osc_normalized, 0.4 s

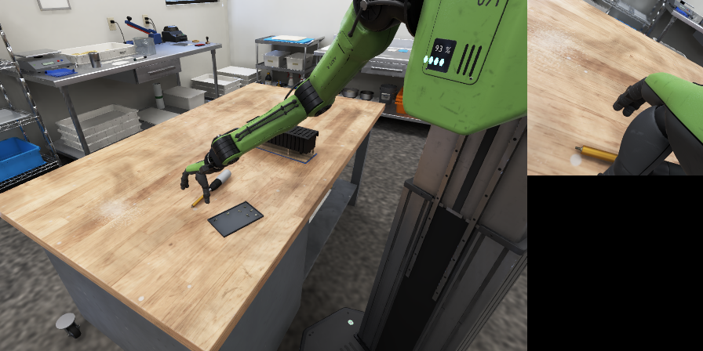R 366 -554 43, 15 -3 -99, 40 -91 9, 94, tips 15 -7 124, 24 101 125, 6 103 125, -10 40 66. Base. Camera 536 238 606, -40 -74 -54, -88 47 0

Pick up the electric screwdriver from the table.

[-0.195, -0.203, 0.174, 0.026, -0.160, 0.184, -0.15, 0.001, 0.057, -0.003, -0.001, -0.099, 0.001, 0.000, -0.088, 0.000, 0.000, 0.000, 0.000, 0.000, 0.000, 0.000]
